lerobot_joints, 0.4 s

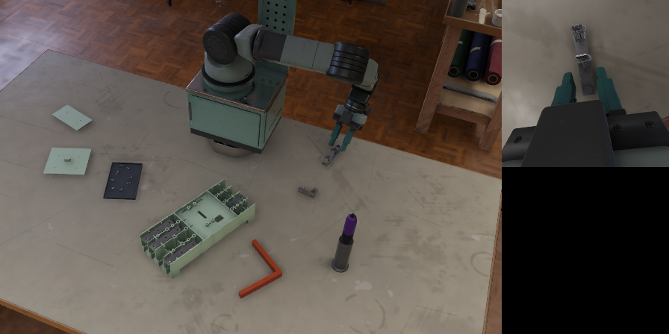R joints -78 78 49 108 99 -81 12, -73 329 32, 55 -14 -82, -24 -97 0, 32. Camera 1345 531 1347, -66 -23 -72, -37 93 4
{"j1.pos": -78.2, "j2.pos": 77.8, "j3.pos": 49.2, "j4.pos": 108.2, "j5.pos": 99.4, "j6.pos": -81.2, "j7.pos": 11.7, "grip.pos": 34}

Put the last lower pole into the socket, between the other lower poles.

{"j1.pos": -78.3, "j2.pos": 78.9, "j3.pos": 48.1, "j4.pos": 107.8, "j5.pos": 98.1, "j6.pos": -80.3, "j7.pos": 11.7, "grip.pos": 34}
